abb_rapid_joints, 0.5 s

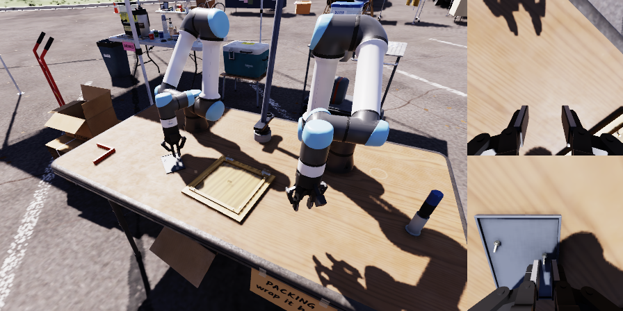R joints -12 -9 151 146 81 116, 380 -314 45, 10 14 -98, -79 61 0, 13. L joints -9 2 118 120 90 -150, 532 361 151, 0 0 -100, 63 -78 0, 40. Camera 1122 430 773, -70 -39 -60, -47 88 -3
T_ROB_R: MoveAbsJ [-11.9,-9.3,151.1,145.6,81.3,115.9], vmax, fine, tool0;
T_ROB_R: g_MoveTo 12.5;
T_ROB_L: MoveAbsJ [-9.2,2.5,117.6,120.0,90.0,-150.2], vmax, fine, tool0;
T_ROB_L: g_MoveTo 40.0;

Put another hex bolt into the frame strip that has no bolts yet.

T_ROB_R: MoveAbsJ [-11.8,-6.8,152.0,149.3,81.5,117.9], vmax, fine, tool0;
